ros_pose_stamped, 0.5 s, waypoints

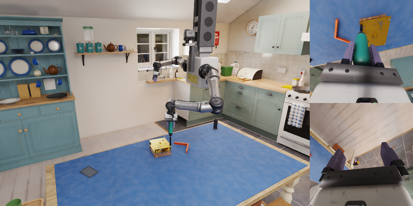R 330 -499 453, 17 -3 -98, -17 -99 0, 94. L 445 380 264, 0 -1 -100, 96 -30 0, 36. Base. Camera 944 1712 912, -25 -92 -31, -96 27 -1
right_pose: {position: {x: 0.3299, y: -0.4988, z: 0.4531}, orientation: {x: 0.992, y: -0.086, z: 0.087, w: 0.009}}
right_gripper: {position: 0.0940}
left_pose: {position: {x: 0.4451, y: 0.3800, z: 0.2636}, orientation: {x: 0.805, y: 0.593, z: -0.003, w: 0.003}}
left_gripper: {position: 0.0362}
base: {forward: 0.0000, left: 0.0000, turn_left: 0.000}

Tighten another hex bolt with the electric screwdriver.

right_pose: {position: {x: 0.3299, y: -0.4989, z: 0.4532}, orientation: {x: 0.992, y: -0.086, z: 0.087, w: 0.009}}
left_pose: {position: {x: 0.4439, y: 0.3777, z: 0.2621}, orientation: {x: 0.805, y: 0.593, z: 0.000, w: 0.002}}
left_gripper: {position: 0.0000}
base: {forward: 0.0000, left: 0.0001, turn_left: 0.000}
